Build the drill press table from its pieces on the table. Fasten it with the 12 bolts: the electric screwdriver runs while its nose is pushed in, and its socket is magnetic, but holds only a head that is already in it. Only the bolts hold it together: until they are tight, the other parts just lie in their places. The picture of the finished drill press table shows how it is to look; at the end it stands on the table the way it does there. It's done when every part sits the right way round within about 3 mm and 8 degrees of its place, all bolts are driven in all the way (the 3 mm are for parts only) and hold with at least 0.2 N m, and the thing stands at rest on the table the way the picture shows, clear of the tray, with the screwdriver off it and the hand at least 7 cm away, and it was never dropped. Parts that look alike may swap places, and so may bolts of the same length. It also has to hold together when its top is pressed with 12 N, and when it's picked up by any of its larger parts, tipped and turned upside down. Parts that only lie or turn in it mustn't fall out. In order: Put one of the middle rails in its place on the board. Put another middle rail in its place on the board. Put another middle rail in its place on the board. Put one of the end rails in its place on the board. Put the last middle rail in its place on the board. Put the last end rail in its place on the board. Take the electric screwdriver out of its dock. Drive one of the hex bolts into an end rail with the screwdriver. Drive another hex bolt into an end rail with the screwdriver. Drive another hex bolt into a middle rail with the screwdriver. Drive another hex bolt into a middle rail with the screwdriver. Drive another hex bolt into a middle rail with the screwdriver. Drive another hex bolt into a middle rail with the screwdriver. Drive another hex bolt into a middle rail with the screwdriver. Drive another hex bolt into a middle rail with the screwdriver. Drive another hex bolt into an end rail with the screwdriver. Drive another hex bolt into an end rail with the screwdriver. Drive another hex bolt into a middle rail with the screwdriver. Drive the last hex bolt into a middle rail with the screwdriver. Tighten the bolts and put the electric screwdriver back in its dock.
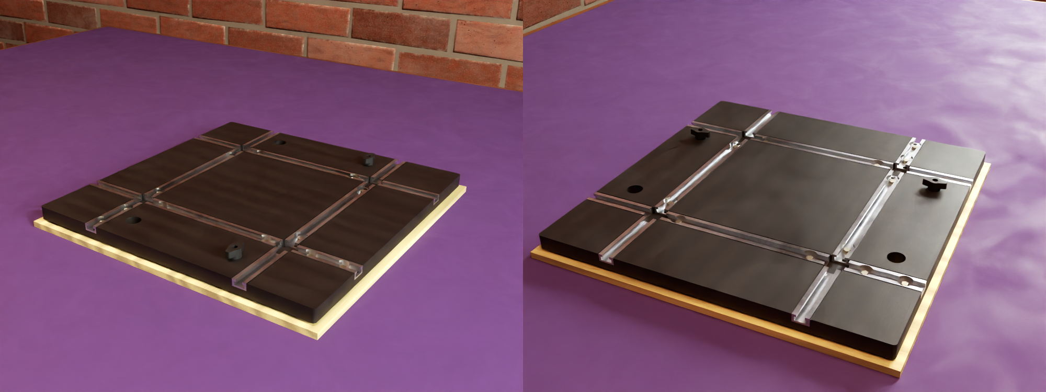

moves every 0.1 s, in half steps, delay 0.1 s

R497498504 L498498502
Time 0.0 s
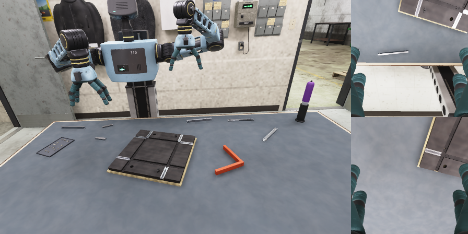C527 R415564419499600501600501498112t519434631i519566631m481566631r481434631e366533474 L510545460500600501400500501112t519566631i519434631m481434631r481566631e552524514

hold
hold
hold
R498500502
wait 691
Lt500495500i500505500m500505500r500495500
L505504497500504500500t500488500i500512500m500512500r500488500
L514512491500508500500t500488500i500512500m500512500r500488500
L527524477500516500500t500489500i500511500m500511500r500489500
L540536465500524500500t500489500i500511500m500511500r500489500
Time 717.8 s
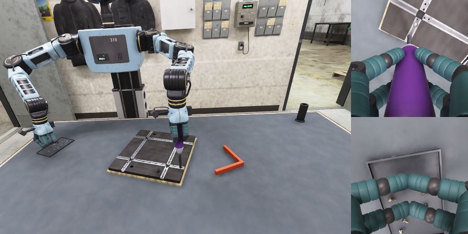C527 R335629439494599488414501551000t519494608i519505607m481505608r481495608e295540496 L498595392500600500483500599010t519513629i519487629m481491629r481510629e508533468

Li503521489m503514493r503488495
Li503521490m503514493r503488495
Li503521490m503514493r503488495
Li503521490m503514493r503488495
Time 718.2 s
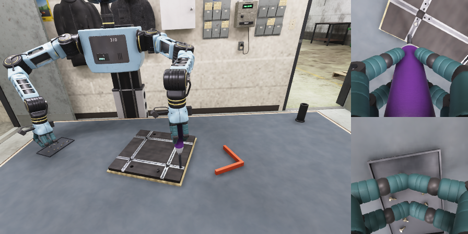C527 R335629438494599488414501551000t519494608i519505607m481505608r481495608e295540496 L499595392501600500483500599010t519513629i519487629m481491629r481510629e508533468

Li503521490m503514493r503488495
L502506502i503521490m503514493r503488495
Li503521489m503514493r503488495
Li503521489m503514493r503488495
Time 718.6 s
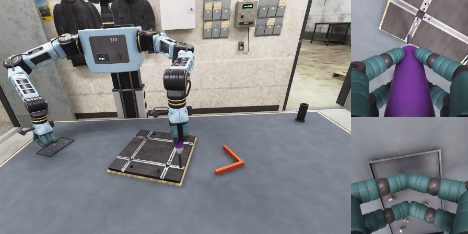C527 R335629438494599488414501551000t519494608i519505607m481505608r481495608e295540496 L499595392501600500483500599010t519513629i519487629m481491629r481510629e508533468

L502506502i503521490m503514493r503488495
Li503521490m503514493r503488495
Li503521490m503511495r503487494
Li503521489m503512494r503488494
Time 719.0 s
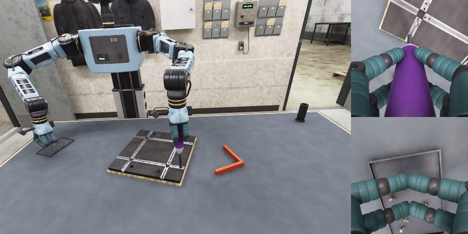C527 R335629438494599488414501551000t519494608i519505607m481505608r481495608e295540496 L499595392501600500482500598010t520513629i519486629m481492628r481510629e508533468

Li503521489m503512494r503488495
Li503521490m503513494r503489495
Li503521490m503513494r503489495
Li503521490m503513494r503488495
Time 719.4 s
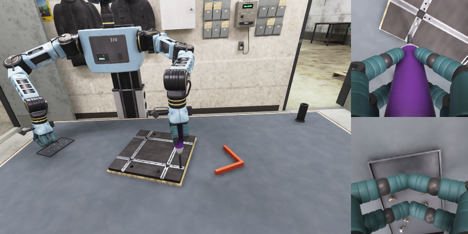C527 R335629438494599488414501551000t519494608i519505607m481505608r481495608e295540496 L499595392501600500483500599010t520513629i519486629m481492628r481510629e508533468

Li503521490m503513494r503488495
Lt498491497i503516493m503507497r504494498
Lt498494498i503511495m503503499r503499499
Lt498496499i503508497m503500500r502501500
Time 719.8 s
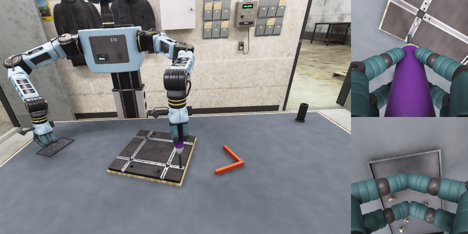C527 R335629438494599488414501551000t519494608i519505607m481505608r481495608e295540496 L499595392501600500483500599011t519514629i519486629m481492629r481510629e508533468

Lt499497499i502506498m503498500r502502500
Lt499498500i502504499m502497501r502503501
Lt499499500i501502499m502496501r501504501
Li501502500m502496502r501505502
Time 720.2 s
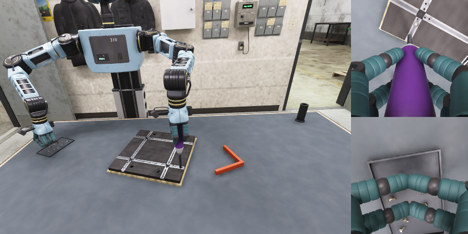C527 R335629438494599488414501551000t519494608i519505607m481505608r481495608e295540496 L499595392501600500483500599013t519514630i519485629m481490629r481511629e508533468

Lt499499500i501501500m501496502r501505501
Lt499500500i501501500m501495502r501505501
Li501500500m501495501r501505501
Li501500500m501495501r501504501
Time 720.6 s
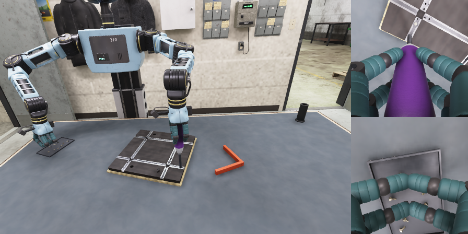C527 R335629438494599488414501551000t519494608i519505607m481505608r481495608e295540496 L499595392500600500483500599014t519515630i519485630m481489629r481513630e508533468

Li501500500m501496501r501501500
Lt500497499i501504499m501502500r500495498
Lt500491497i501512496m501510497r500487495
Lt500486494i501519491m501517492r500480491
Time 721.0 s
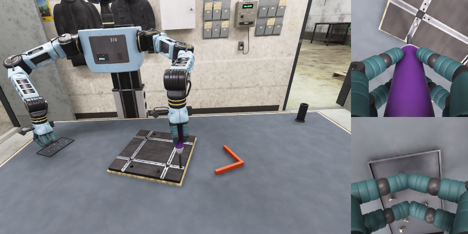C527 R335629438494599488414501551000t519494608i519505607m481505608r481495608e295540496 L499595392500600500483500599013t519515630i519486630m481489629r481514630e508533468

Li501520491m501517492
Li501519491m501517492
L502502502i501519491m501516492
L502494502i501519491m501516492
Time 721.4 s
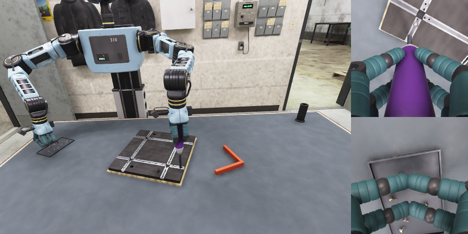C527 R335629438494599488414501551000t519494608i519505607m481505608r481495608e295540496 L499595392500600500483500599010t519513629i519487629m481490629r481512629e508533468

L502482502i501519491m501516492
L502470502i501519491m501516492
L500454502i501519491m501516492
L499444504i501519491m501516492
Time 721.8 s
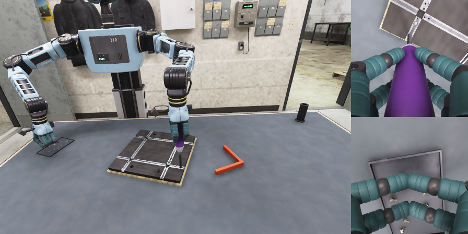C527 R335629438494599489414501551000t519494608i519505607m481505608r481495608e295540496 L499593392500600500483500599010t519513629i519487629m481490629r481512629e509532468

L497450505i501519491m501516492
L499464506i501519491m501516492
Li501519491m501516492
Lm500517491r500482491
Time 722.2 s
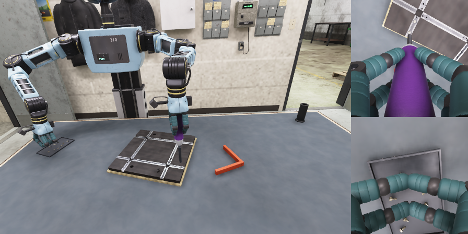C527 R335629438494599489414501551000t519494608i519505607m481505608r481495608e295540496 L499586392500600500483500599010t519513629i519487629m481490629r481512629e510530468

hold
hold
hold
hold
L500496502
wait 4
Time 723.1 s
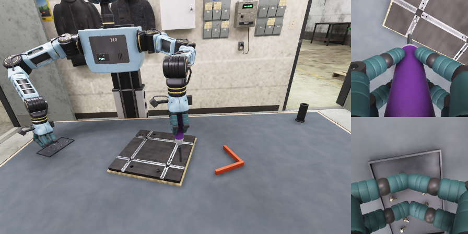C527 R335629438494599489414501551000t519494608i519505607m481505608r481495608e295540496 L499585392500600500483500599010t519513629i519487629m481490629r481512629e510529468

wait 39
R500498502500502500500 L493496505500498502500
R500498502500506500500 L484494509501492506500
R498498502500510500500 L468492516501484513500
R495498503500518500500 L448490524502474519500
R495496503500524500500 L428490532505466526500
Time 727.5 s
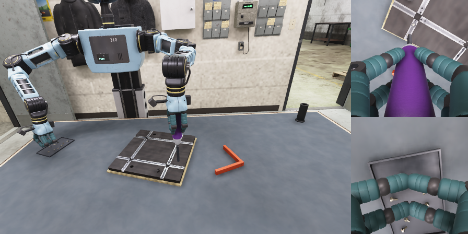C527 R335629438494599489415501553000t519494608i519505607m481505608r481495608e295540496 L496585393497600501479499598010t519513629i519487629m481490629r481512629e510530469

R493496503500532500500 L406492540509456533500
R493496503500536500500 L393494543515450538500e514518513
R493498503500538500500 L384496547518446543500
R493498503500540500500e503502495 L381500549522446543500t499488495
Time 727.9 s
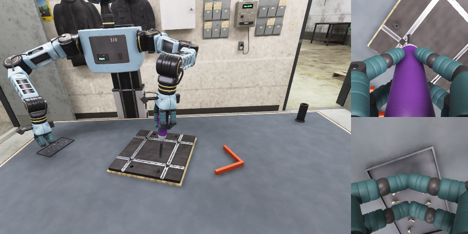C527 R334628438492599490425501566000t519494608i519505607m481505608r481495608e295541496 L482584398481598502458490590010t520513629i519487629m481490629r481512629e513532471

R493496503498542500500 L381506551525448544500
R493496503500542500500 L380512548528450543500
R493498503500540500500 L381518549530452541500
R493498503500540500500 L382524547533454540500
